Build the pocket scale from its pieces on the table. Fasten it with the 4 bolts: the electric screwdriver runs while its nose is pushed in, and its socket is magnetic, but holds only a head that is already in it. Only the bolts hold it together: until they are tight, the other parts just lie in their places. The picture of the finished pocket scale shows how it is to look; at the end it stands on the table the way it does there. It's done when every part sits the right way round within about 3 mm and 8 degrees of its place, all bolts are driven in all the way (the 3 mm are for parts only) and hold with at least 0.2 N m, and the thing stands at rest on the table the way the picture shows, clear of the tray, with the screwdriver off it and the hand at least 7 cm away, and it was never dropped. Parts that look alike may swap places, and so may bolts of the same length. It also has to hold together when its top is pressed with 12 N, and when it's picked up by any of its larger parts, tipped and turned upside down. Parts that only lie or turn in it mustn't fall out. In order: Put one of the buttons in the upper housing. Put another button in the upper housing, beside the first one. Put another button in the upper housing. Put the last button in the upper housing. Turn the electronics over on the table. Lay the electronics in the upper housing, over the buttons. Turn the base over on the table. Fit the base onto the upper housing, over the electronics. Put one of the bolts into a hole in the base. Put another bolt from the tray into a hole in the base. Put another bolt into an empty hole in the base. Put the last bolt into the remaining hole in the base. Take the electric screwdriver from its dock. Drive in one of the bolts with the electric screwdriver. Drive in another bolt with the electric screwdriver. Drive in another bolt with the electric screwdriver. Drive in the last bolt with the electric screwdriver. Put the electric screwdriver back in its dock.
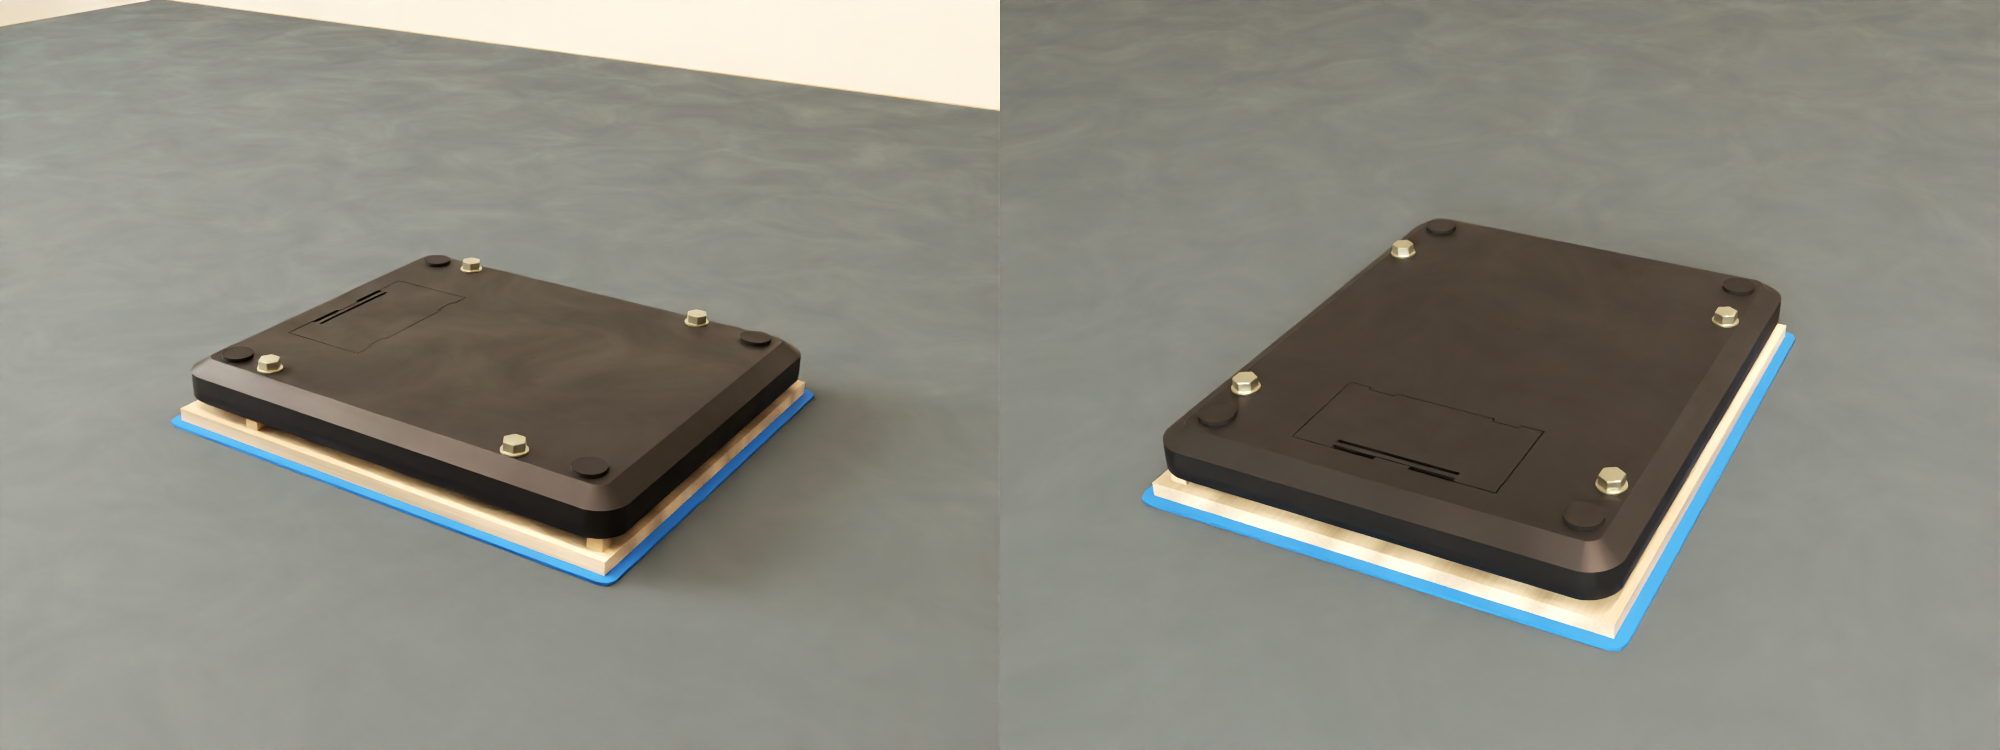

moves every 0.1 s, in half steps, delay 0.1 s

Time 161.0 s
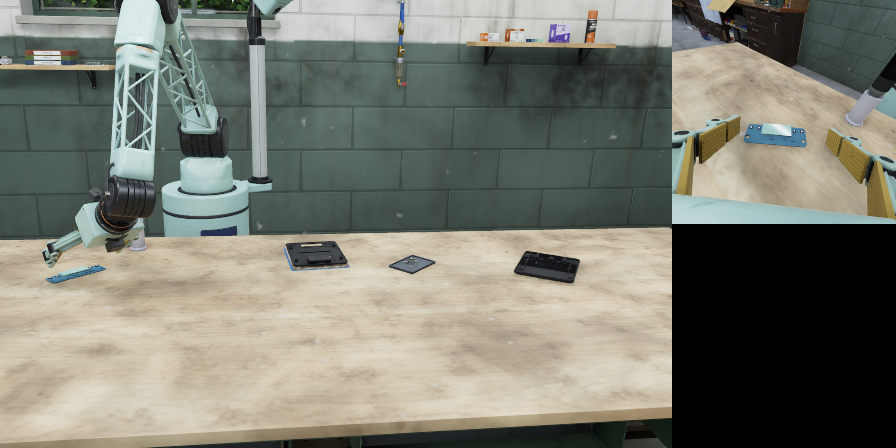C517 R342630603442557557571501571158e392477611

R485504498505494505500
hold
R500500500
hold
hold
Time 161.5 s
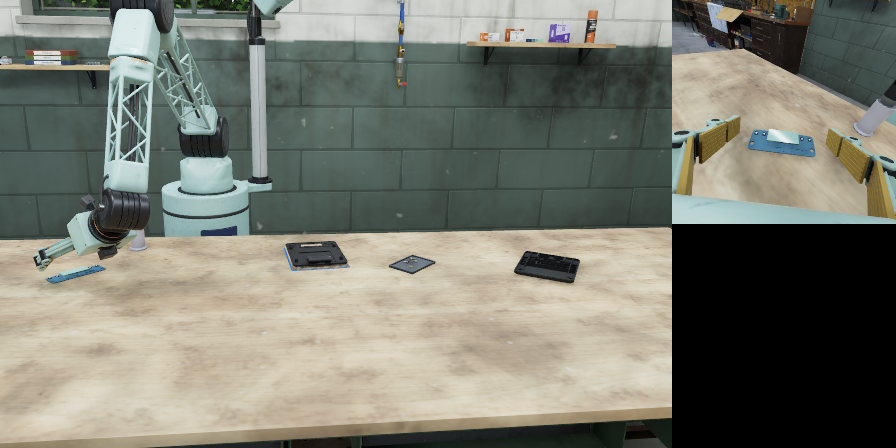C517 R338631603439553558569499573158e391481608

hold
hold
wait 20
R500500500500500500490
R500504500
R500510500
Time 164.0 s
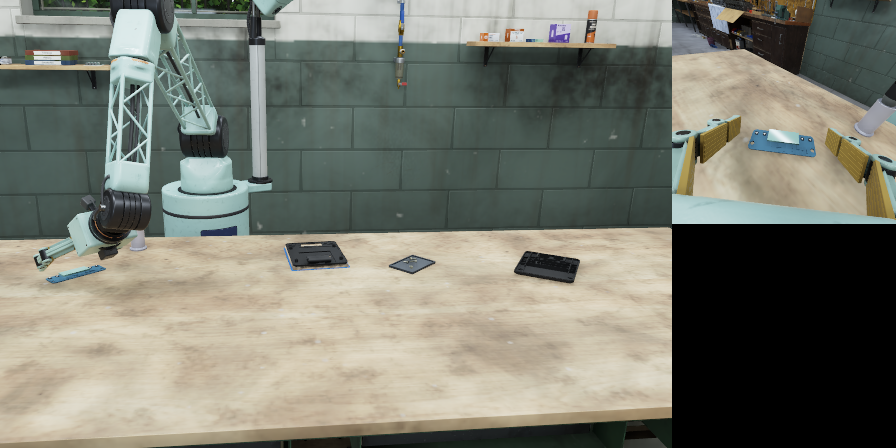C517 R338631603438553558568500573149e391481608

R502516500
R502518501
R502520501
R502520501
R502518501
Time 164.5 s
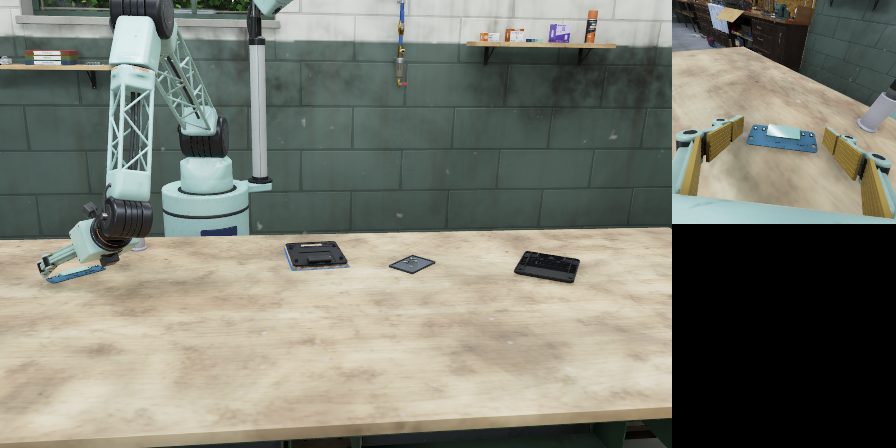C517 R338635603438553558568500573148e391484606

R500516502
R500514500
R500512500
hold
R500504502
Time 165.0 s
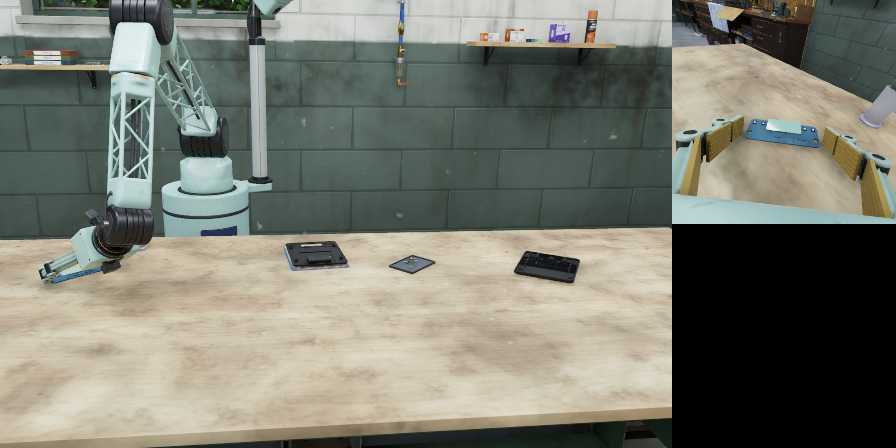C517 R338639603438553558568500573148e392488604

R500502502500498500486
R500500500
R500498500500500500500
hold
hold
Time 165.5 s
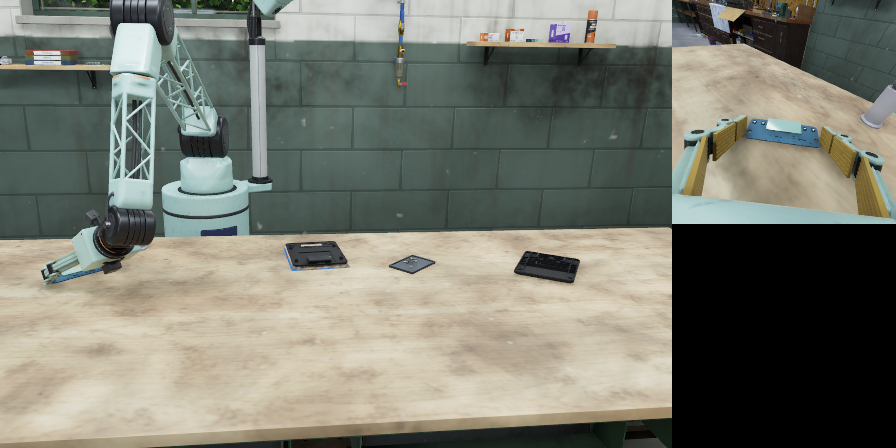C517 R338639604438552558568500573138e392488604

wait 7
R500498500
R500490498
R500474498
R500456500
R500446500
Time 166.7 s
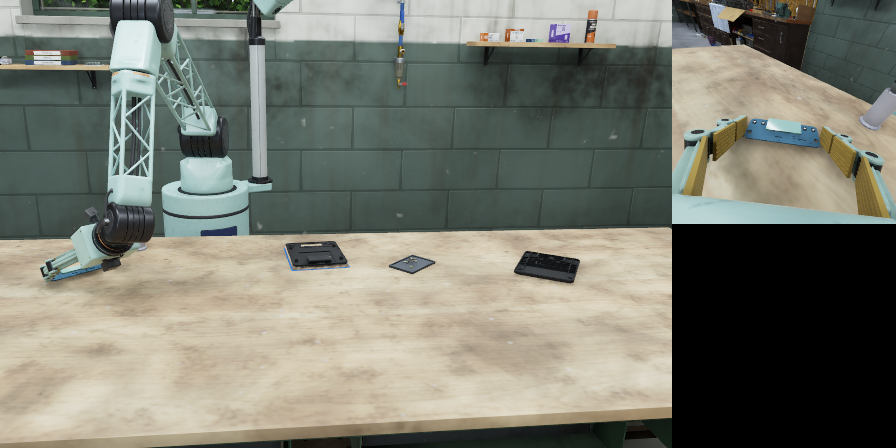C517 R338637603438553558568500573138e392486605

R500442500
R500448502
R500460502
R498476500498506507500
R500490500484516518500
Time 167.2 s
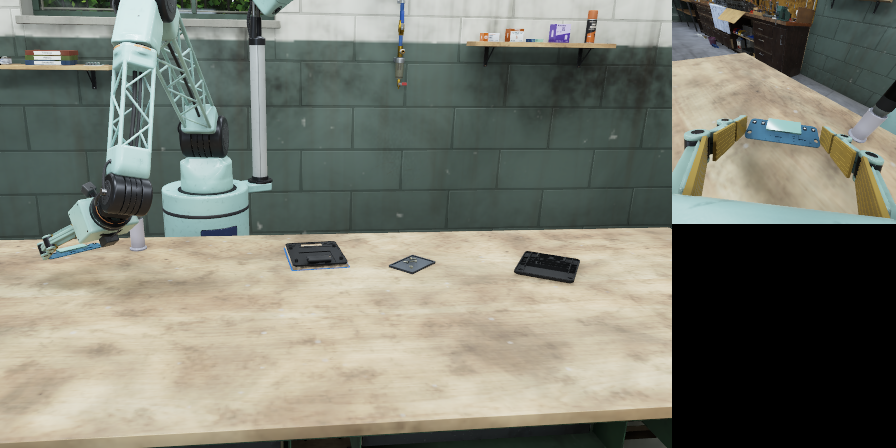C517 R338623604438554557568500574138e392474613

R500500500471526530500
R500502500460534539500
R500500498457538542500
R500500500453540543500
R500500500453540543500
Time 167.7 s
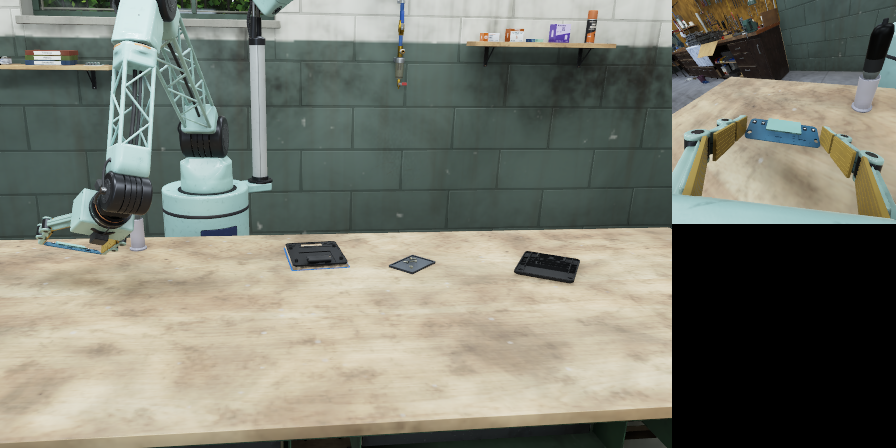C517 R338622604438552558578540547138e392475613

R500500500454540545500
R500500498454540545500
R500500500454540545500
R502500500451540543500
R502500500451540543500
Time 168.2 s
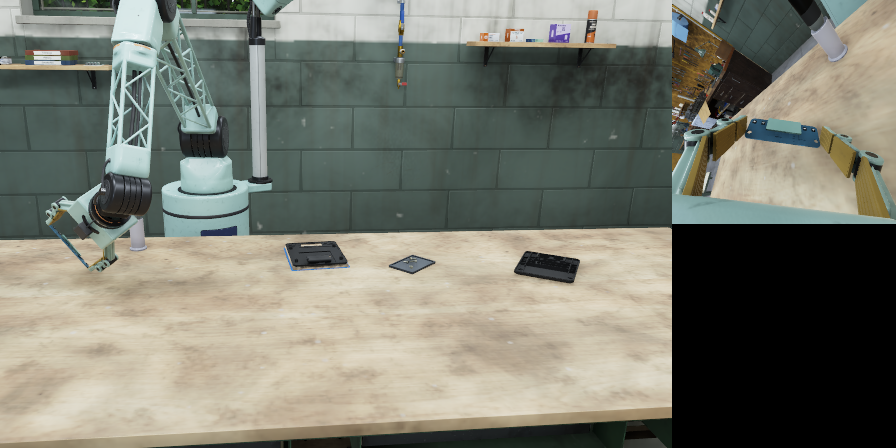C517 R338622604438552558558581490138e392475613

R500498500453540543500
R500500500454540545500
R500500500452540545500
R500500500452540545500
R500498500453540543500
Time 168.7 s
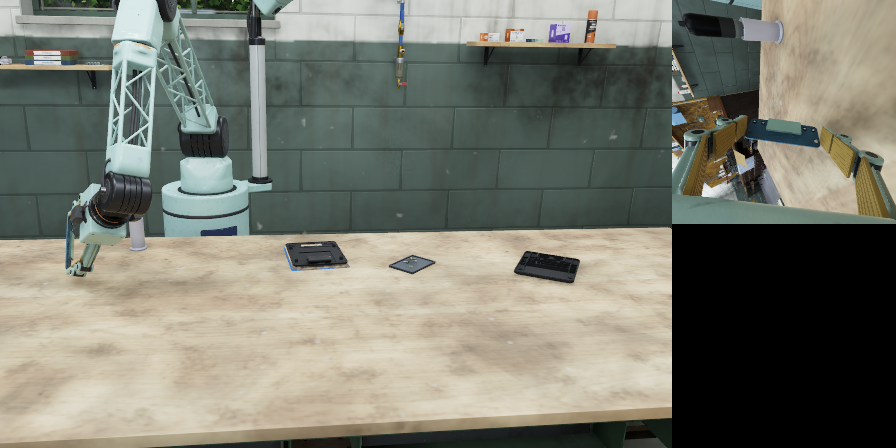C517 R338622603438553558507577437138e392475613

R500500500453540543500
R498500500452542545500
R500500500452542545500
R500500500455538542500
R500500500462532537500
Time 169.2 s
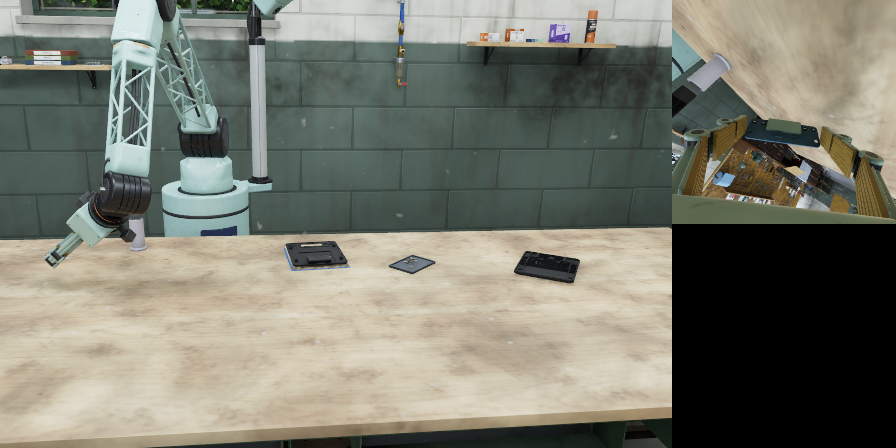C517 R338622603438553558451532419138e392475613

R498502500468526529500
R497510503480514511500
R492520508489504497500
R487534514489500488500
R485544514486500485500
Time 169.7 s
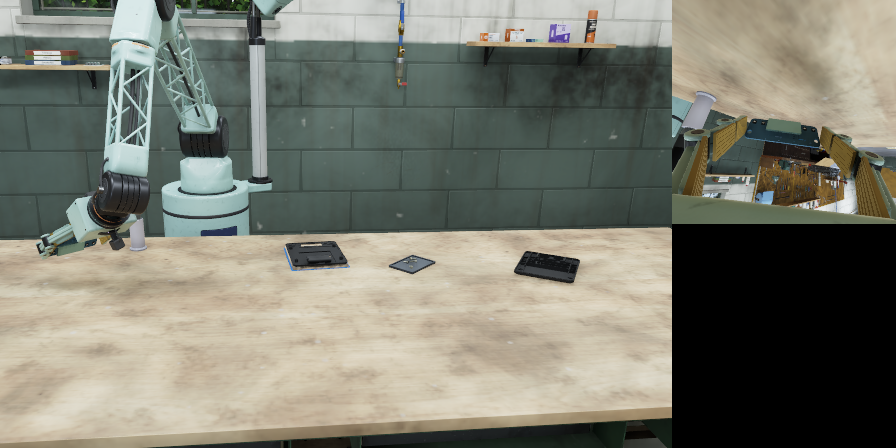C517 R337624604439555557432501426138e390474613

R490544509488500486500
R497540503489500490500
R503530497489500488500
R507518494486500485500
R510508491480500478500
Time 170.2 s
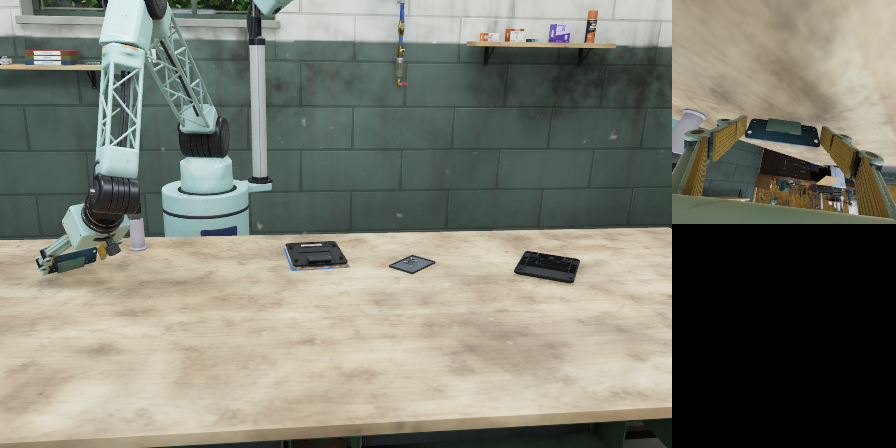C517 R335635606445566551432501426138e385473614

R512504491477500473500
R510504491474502470500
R510506491474502470500
R509508494474502470500
R509508494474500470500
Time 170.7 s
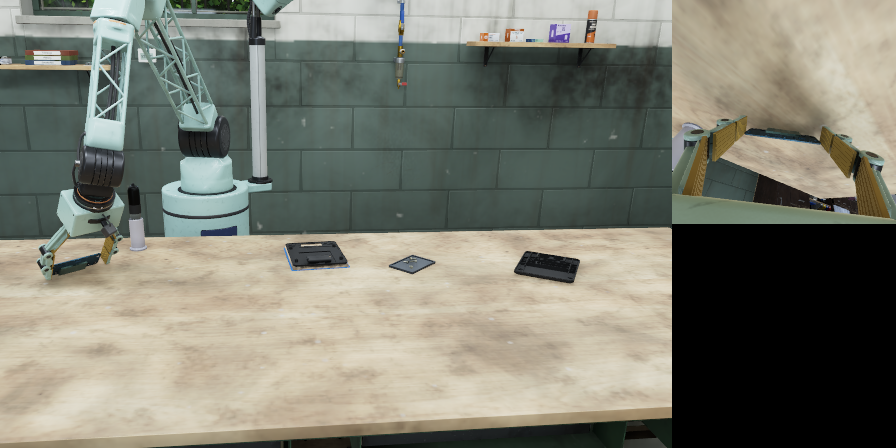C517 R338637603461585536432501426139e378460627

R507508496474500470500
R507510494474502470500
R507510494476502469500
R505510497478502470500
R501510498479502472500
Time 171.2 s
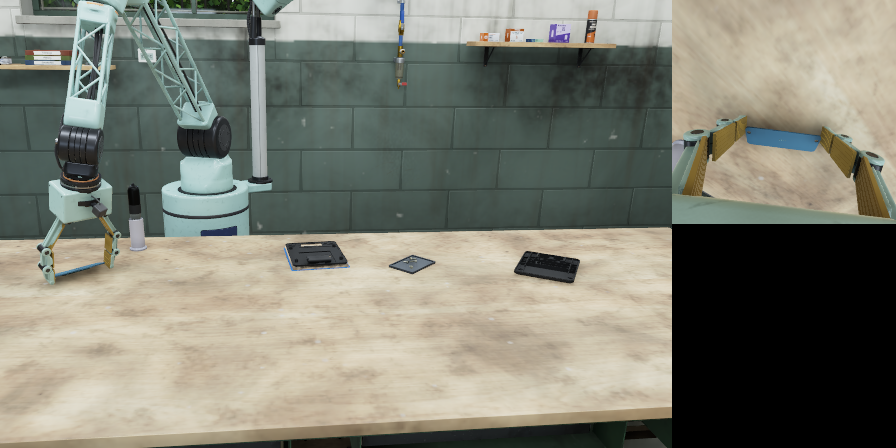C517 R341639602484598515433501426139e367451639

R498510499480500478500
R496506499486500485500
R498502499492502492500
R498504500499502494500
hold
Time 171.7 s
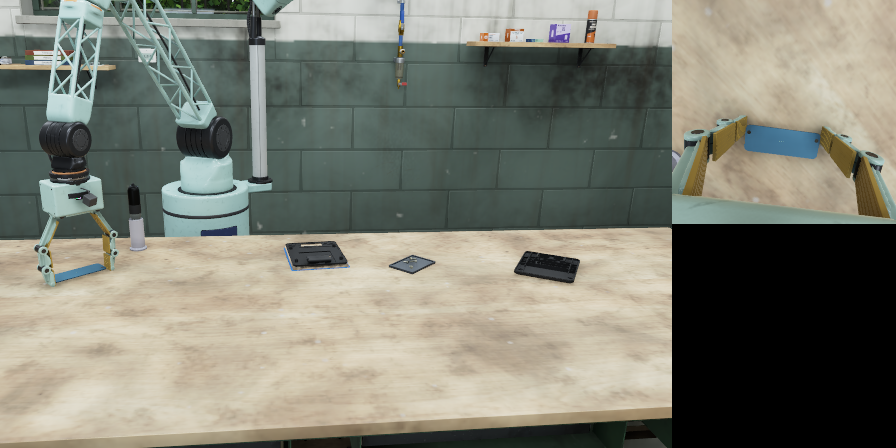C517 R341641601500600500432500426138e358448646

hold
hold
hold
hold
hold
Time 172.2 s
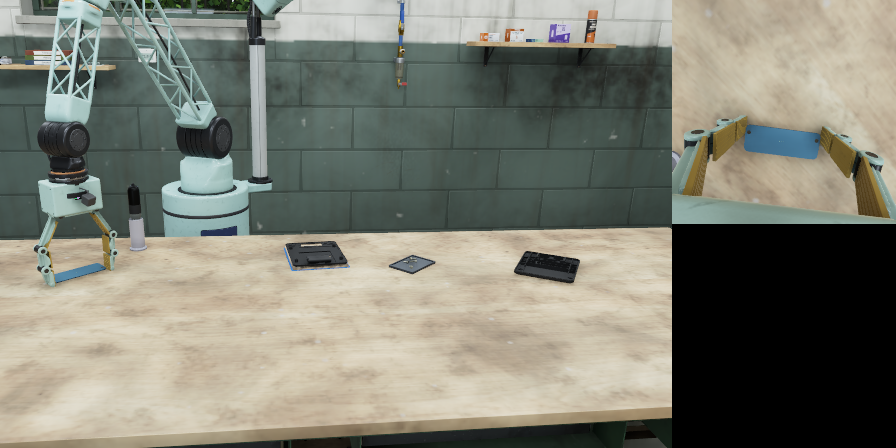C517 R341641601500600500432500426138e357448646

R500504500500500500515
R500504500498500500510
hold
hold
hold
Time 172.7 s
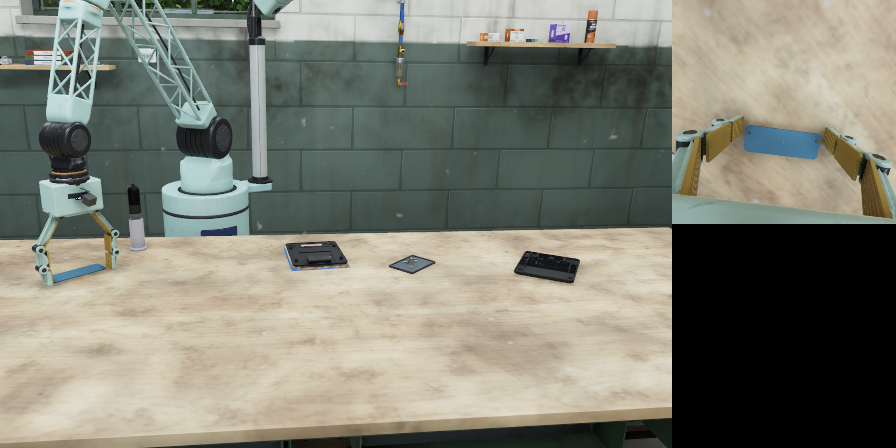C517 R340641601500600499432499426148e357448645

hold
R500496500502500500510
R498492500
R497486503
R491480506
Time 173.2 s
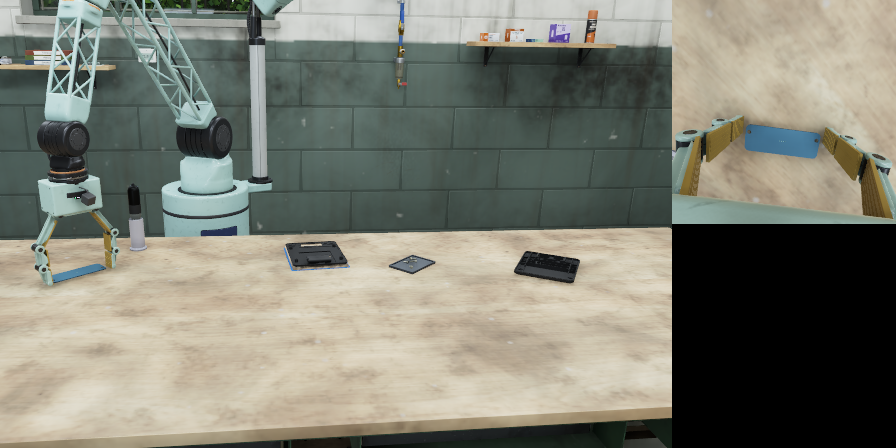C517 R340640601500600500432500426153e357448646

R486478512
R482478519
R482482519
R485488514
R489494507
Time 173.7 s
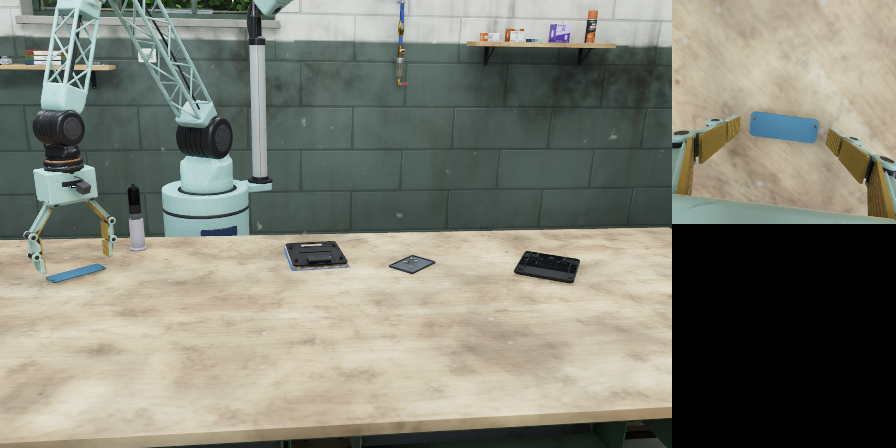C517 R336635605501600500432500426158e356444652

R497498503
hold
hold
hold
hold
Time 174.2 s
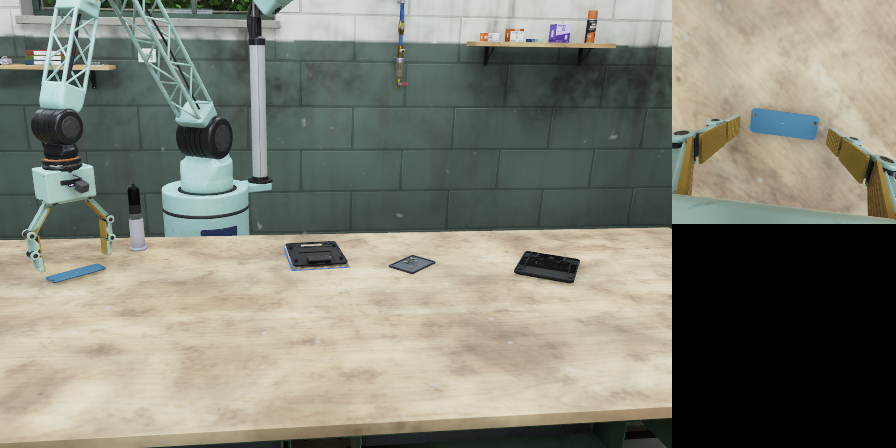C517 R335634606500600500432500426158e356443653

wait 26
R500500500500498500500
R500500500500492500500
R500500500500486500500
R500500500500480500500
R500500500500472500500
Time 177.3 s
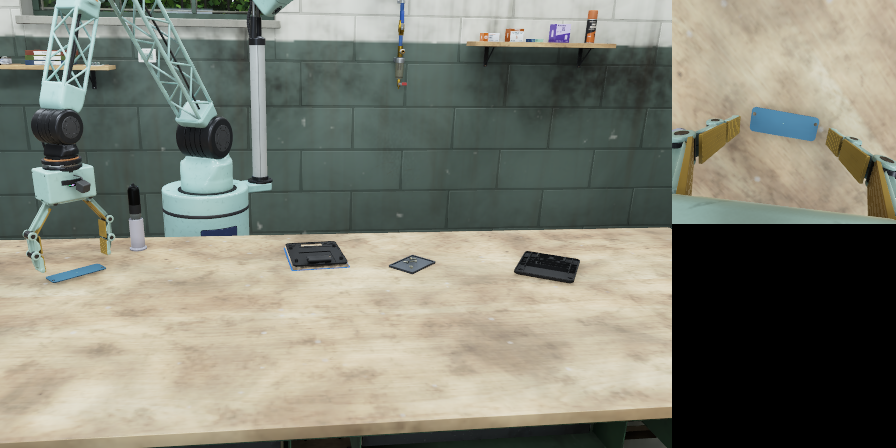C517 R335634606500600500437500423158e356443653

R500500498498466500500
R500500500498466500500
R500500502500466500500
R500500500500464500500
R500500500500464500500
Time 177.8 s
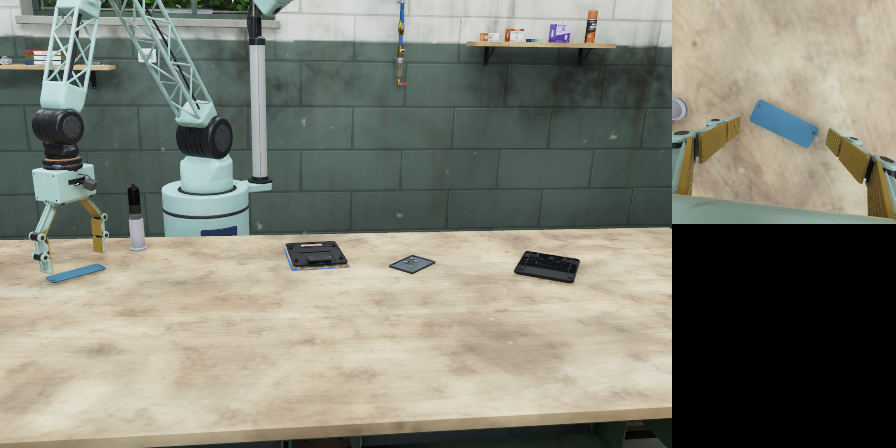C517 R335634606500600500463500407158e356443653

R500500500500466500500
R500500500500466500500
R500500500500466500500
R500500500500466500500
R500500500500466500500
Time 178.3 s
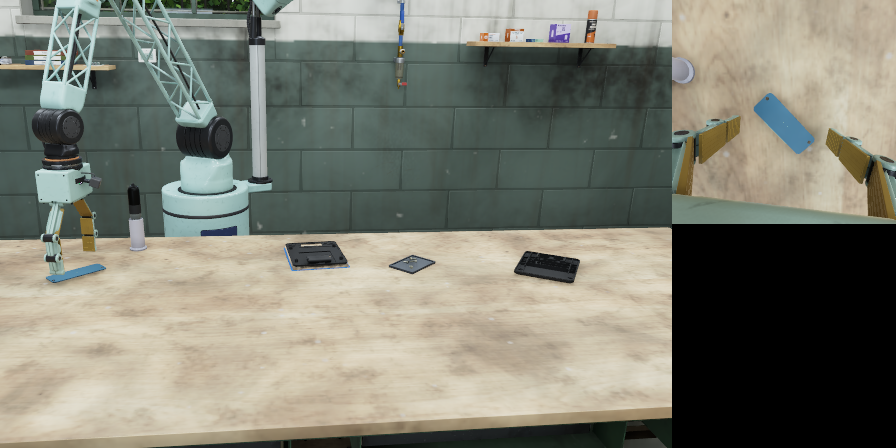C517 R335634606500600500497500400158e356443653

R500500500500466500500
R500500500500466500500
R500500500500466500500
R500500500500466500500
R500500500500464500500
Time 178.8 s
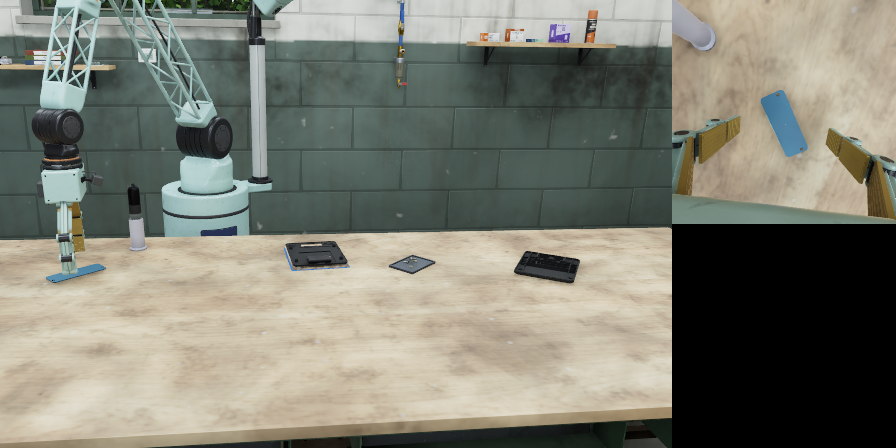C517 R335634606500600500531500405158e356443653

R500500500500464500500
R500500500500466500500
R500500500500466500500
R500500502500466500500
R500500502500466500500
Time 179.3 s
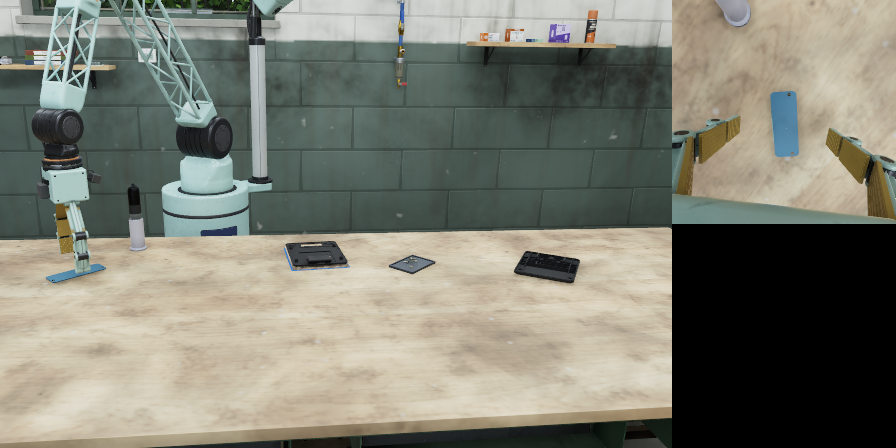C517 R335634606500600500562500421158e356443653

R500500500500466500500
R500500498500466500500
R500500500500466500500
R500500500500466500500
R500500500500464500500
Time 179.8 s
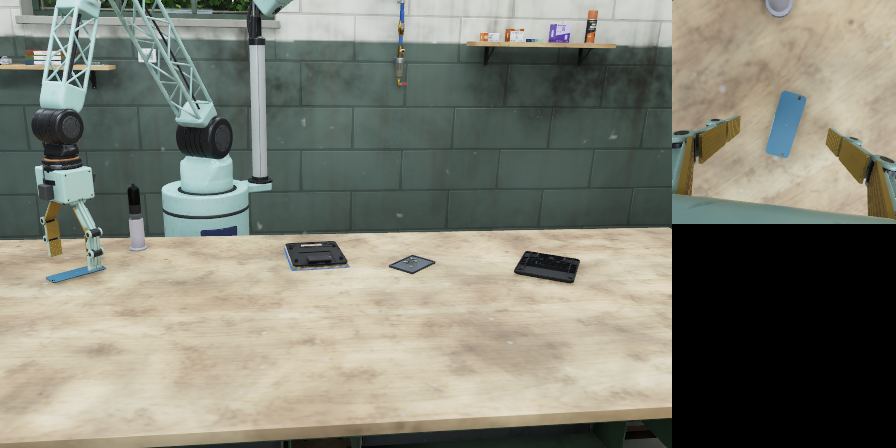C517 R336634606500600500584500446158e356443653

R500500500500464500500
R500500500500466500500
R500500500500466500500
R500500500500466500500
R500498500500466500500
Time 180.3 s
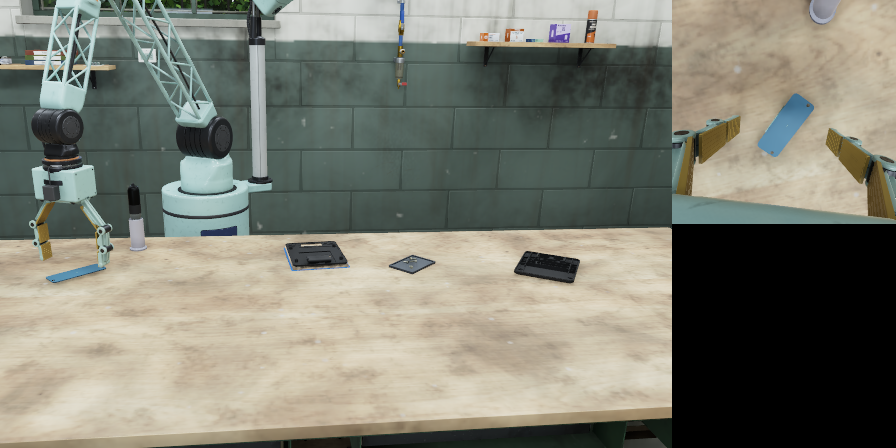C517 R335634606500600500598500478158e356443653

R500500500500466500500
R500500500500466500500
R500500500500466500500
R500500500500466500500
R500500498500466500500
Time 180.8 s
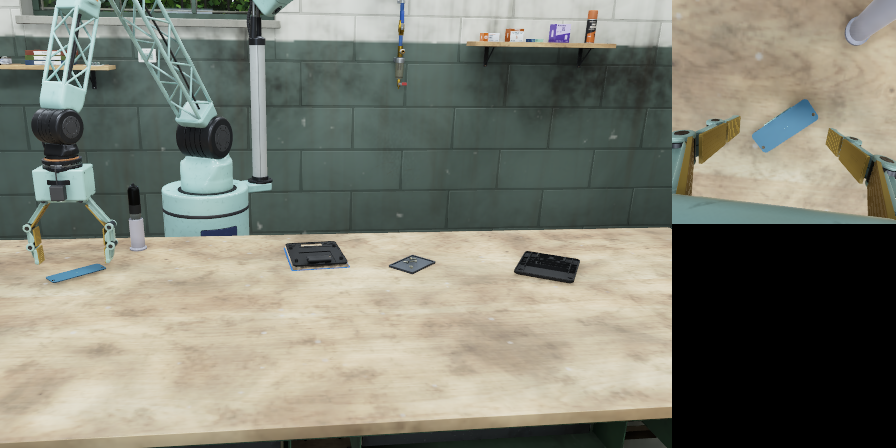C517 R335634606500600500599500512158e356443653

R500500498500466500500
R500500500498464500500
R500500500498464500500
R500500502500466500500
R500500502500466500500
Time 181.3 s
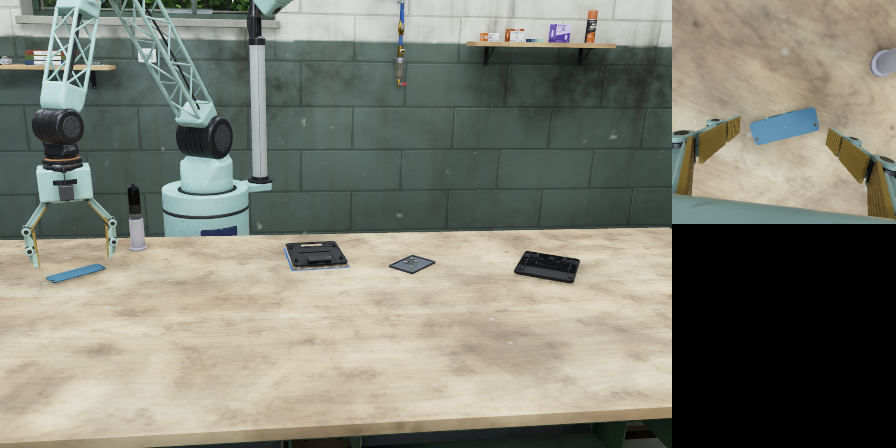C517 R335634606500600499589500545158e356443653

R500500500500466500500
R500500500500470500500
R500500498500476500500
R500500498500484500500
R500500500500490500500
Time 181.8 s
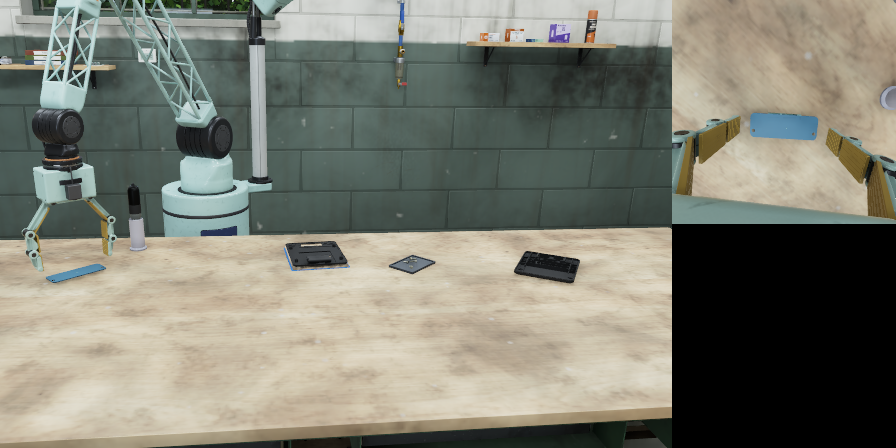C517 R335634606500600500571500570158e356443653

hold
R500500500
R500500500500500500500
R500500500
hold
hold
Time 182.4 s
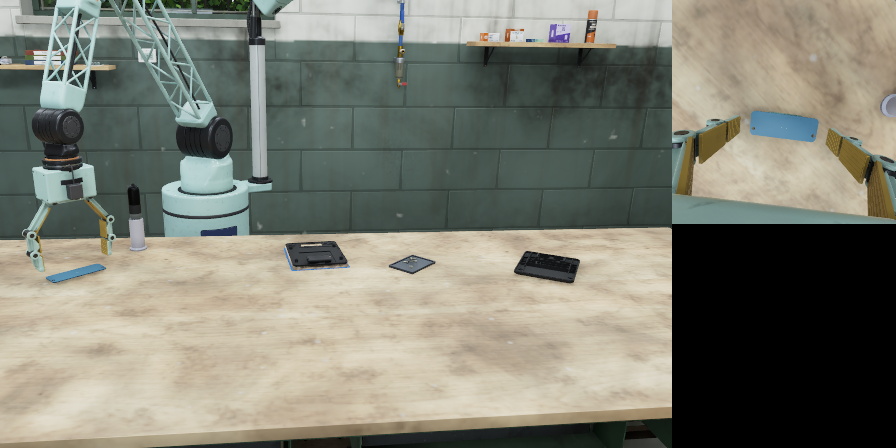C517 R335634606500600500568500573158e356443653

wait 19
R500500500500500500490
R500504500
R502510500
R502516500
R502520500
R500520500500498500500
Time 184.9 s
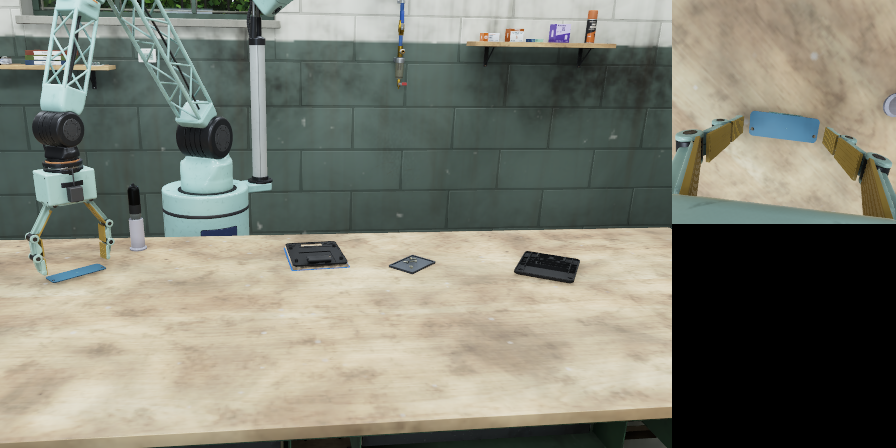C517 R336636606500600500568500573148e355444652

R500518500
R500514500
R500510500
hold
hold
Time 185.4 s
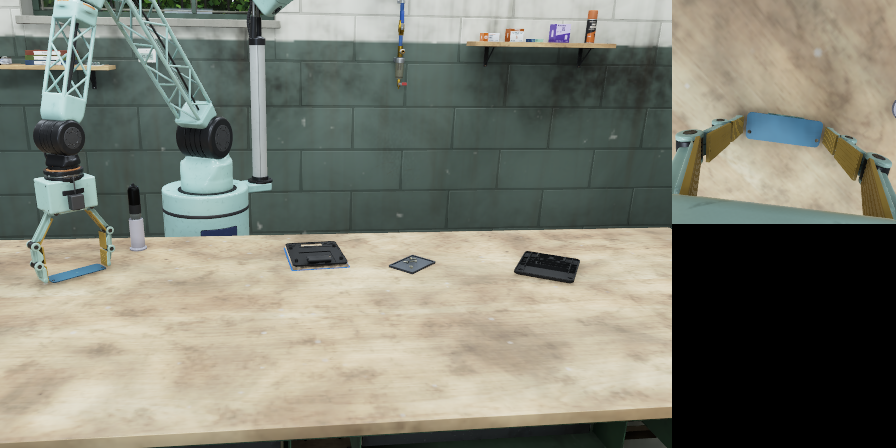C517 R336641606500600500567500574148e354447648

R500500498500500500485
R500500498
hold
hold
hold
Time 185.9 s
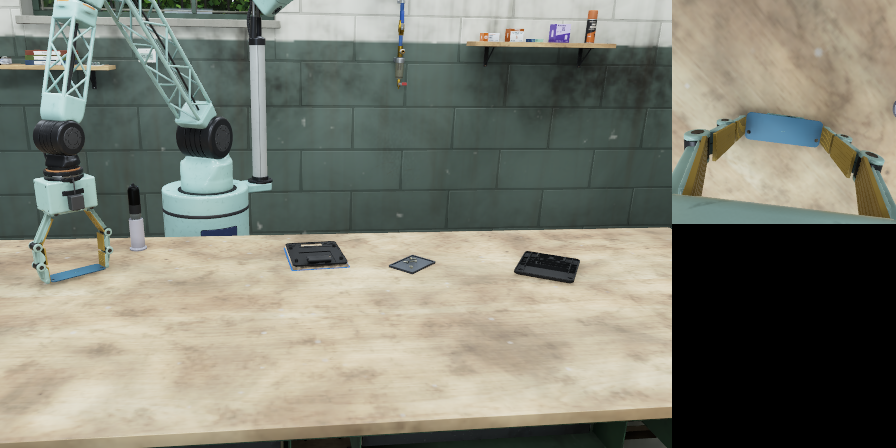C517 R336641605500600500567500574138e354447648

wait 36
R500498502
R500492502
R502484500
R507476496500502500500
R517470494
R535466491500506502500
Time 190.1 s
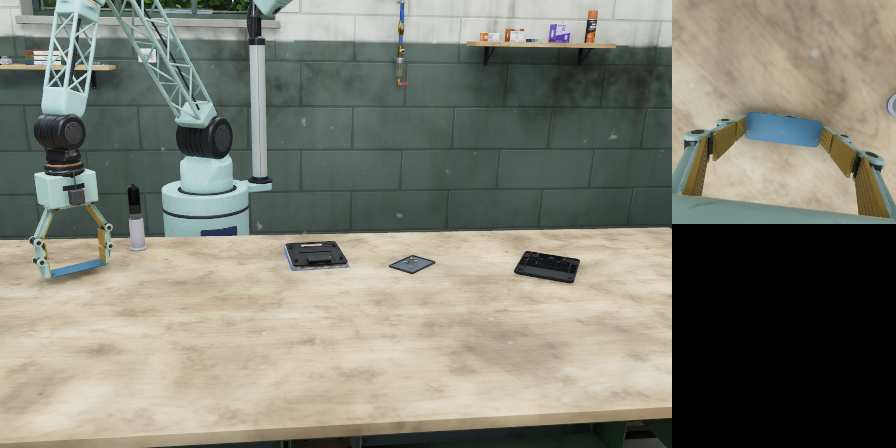C517 R337636605500600500568500573138e355445651

R555466488502508500500
R579468484502510500500
R592474481500512498500
R601478485500512498500
R604484488499510496500
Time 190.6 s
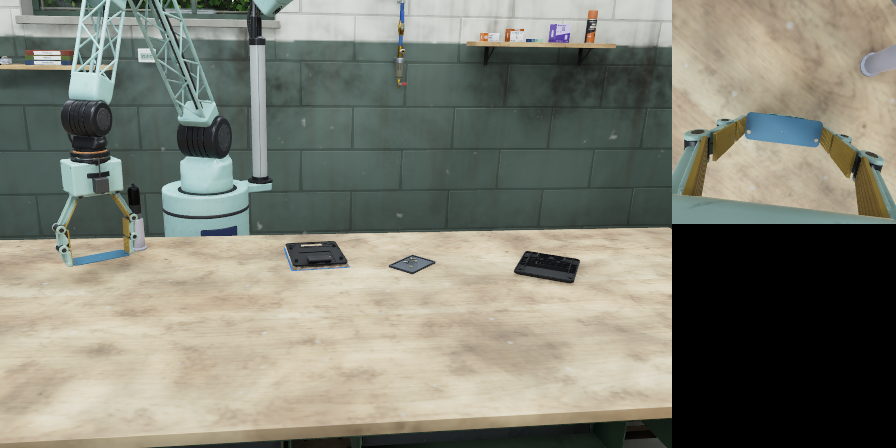C517 R356628601498600500575502566138e370439654

R606488494501512496500
R605490500500512494500
R605492506500510494500
R604492511500510494500
R603494515500510494500
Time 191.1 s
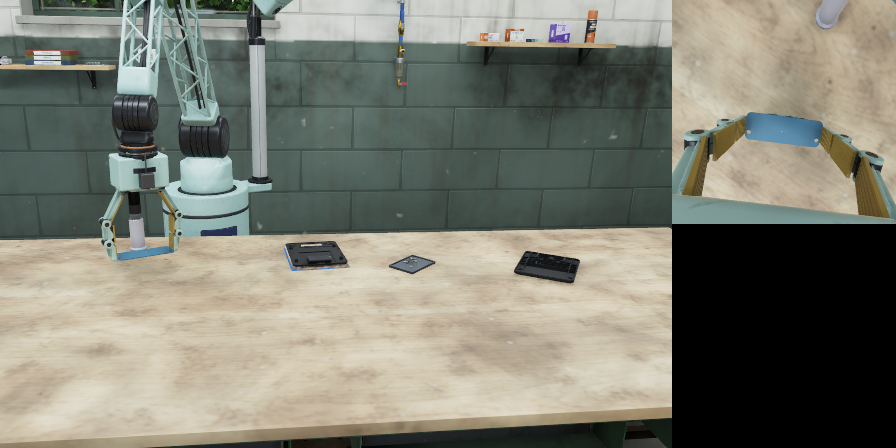C517 R385625601498600500582502558138e388436656

R602494520501510496500
R600494522501510496500
R599496524501508496500
R598500529500508494500
R597504533500510494500
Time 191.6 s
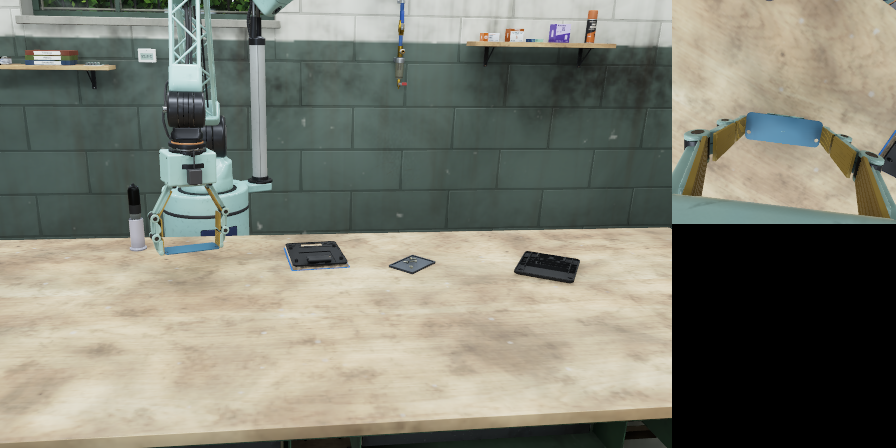C517 R413623607497600500587503550138e405434661

R596502538500510494500
R595502540503508495500
R594502544503508495500
R593502549503510495500
R592500553502510493500
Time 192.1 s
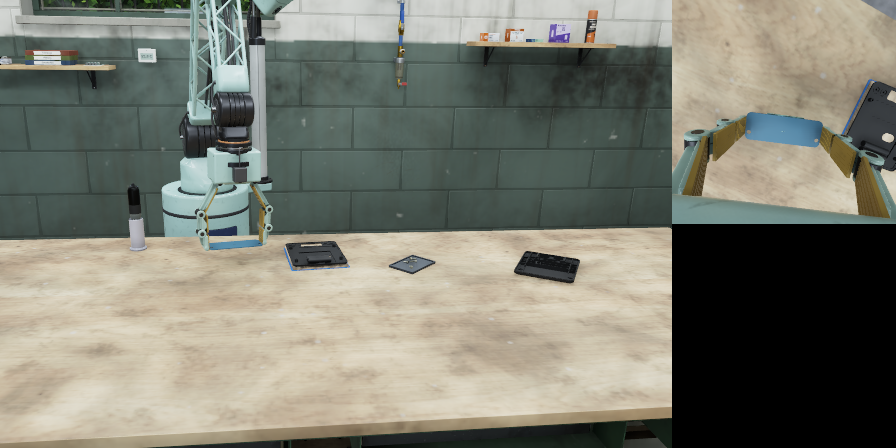C517 R439624618498600499591503541138e421433666

R590502555502508493500
R587506558503508495500
R582510562503510495500
R577512567503510495500
R576512572503510495500
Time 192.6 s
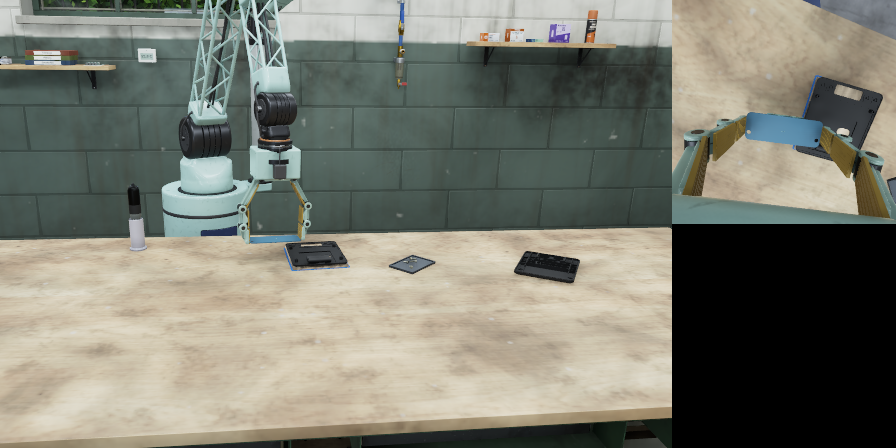C517 R462625634498600499595502532138e436433674

R572512573503510495500
R564516574505510495500
R557520572505510495500
R551524563505510497500
R536526551503506497500
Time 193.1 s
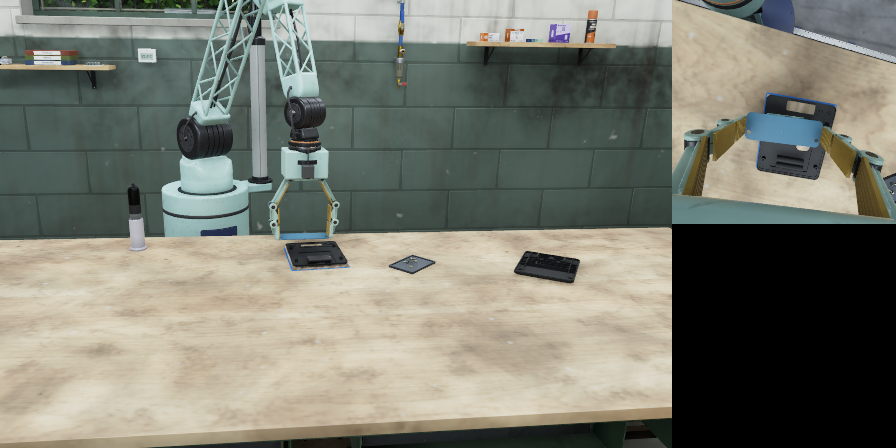C517 R480630653499600498597502522138e451434683

R521524534503504497500
R511518518
R503514505
hold
hold
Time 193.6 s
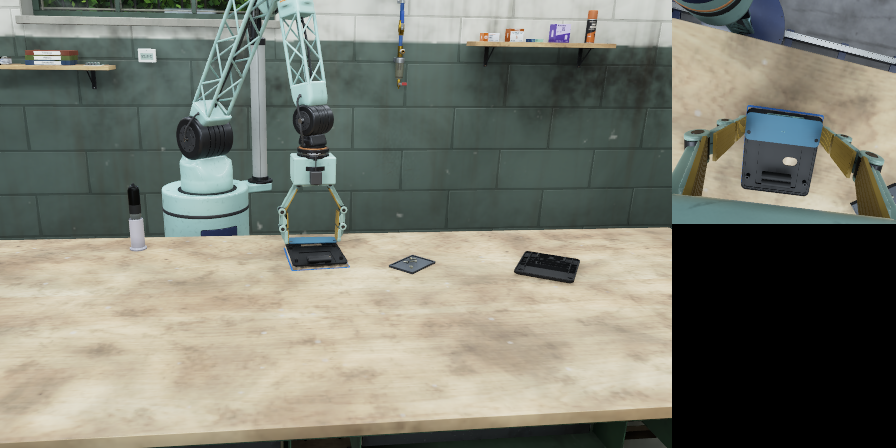C517 R485635660500600500598500520138e459437684

hold
hold
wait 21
R500502500
R500504500
R500508500
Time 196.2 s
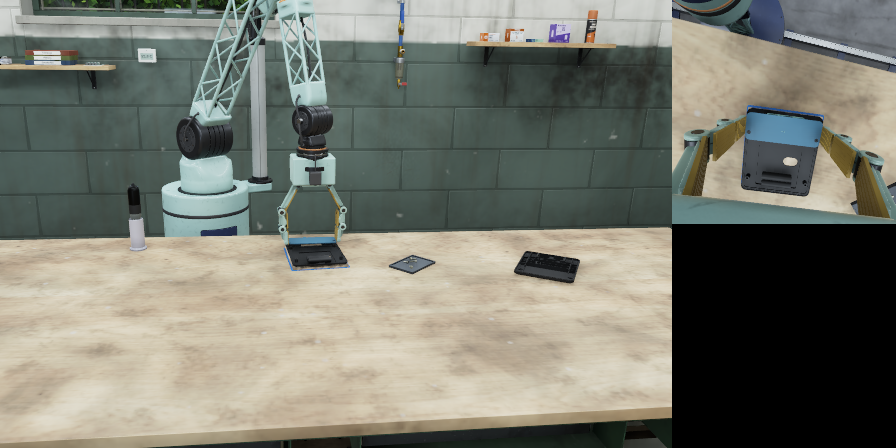C517 R485635660500600500598500520138e459438683

R500510500
R500510500
R500508500
R500506500
hold
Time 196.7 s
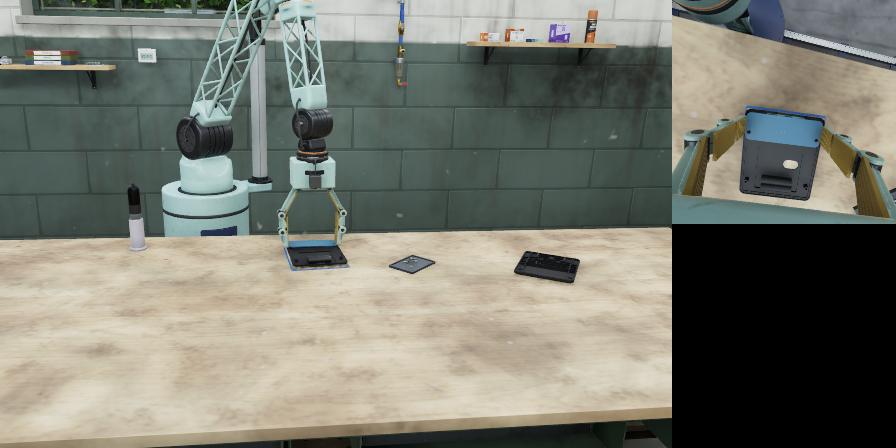C517 R485637660500600500598500520138e460439681

hold
hold
R500504500
hold
hold
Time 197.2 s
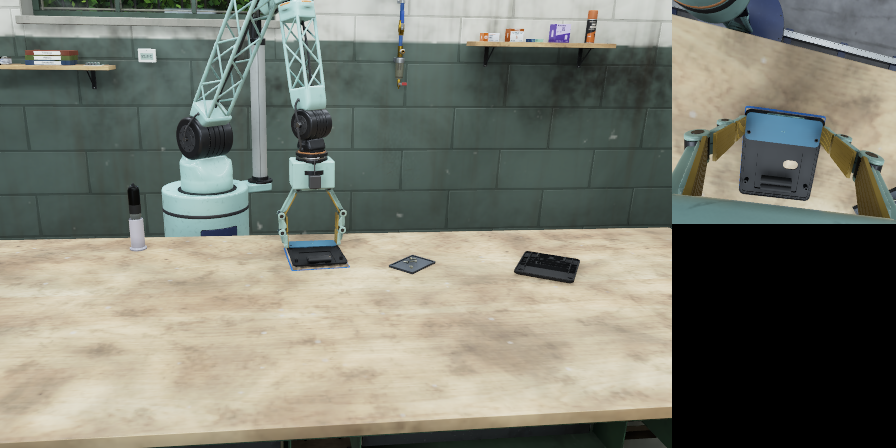C517 R485637660501600500598499520138e460439681

hold
hold
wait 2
R500504500500500502515
R500504500500500502509
hold
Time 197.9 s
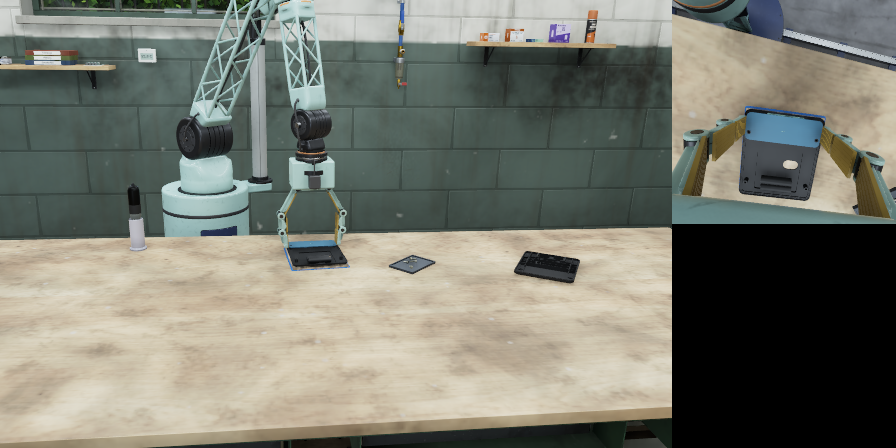C517 R485638660501600500598499520146e460439681

hold
hold
hold
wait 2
R500498500
R500494500
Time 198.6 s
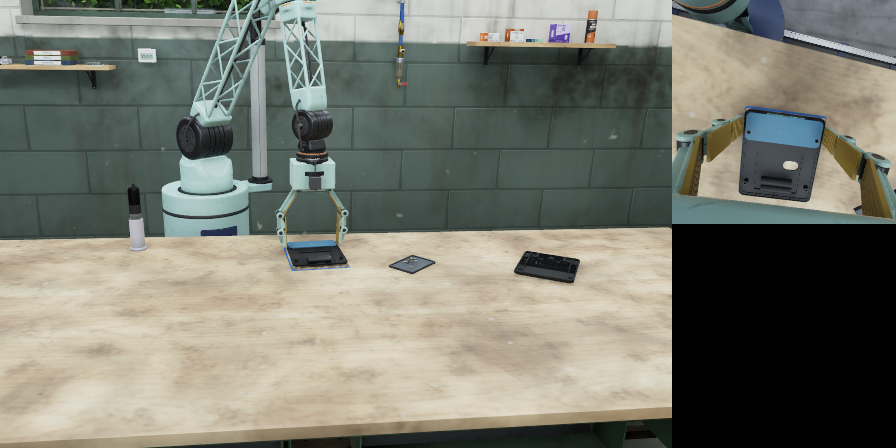C517 R485638660500600500598500520147e461440681

R500488500
R500480500
R500474500
R500470500
R500472500
